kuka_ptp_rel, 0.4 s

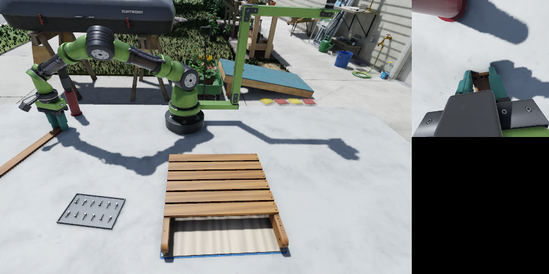R joints 56 58 -48 81 26 72 64, 42 -505 12, 0 0 -100, 30 95 0, 33. Camera 838 10 551, -80 8 -60, 7 100 5

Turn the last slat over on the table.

PTP_REL {A1 -1.19, A2 -3.19, A3 -1.73, A4 -0.02, A5 -3.41, A6 3.67, A7 0.49}
GRIP(31.7)
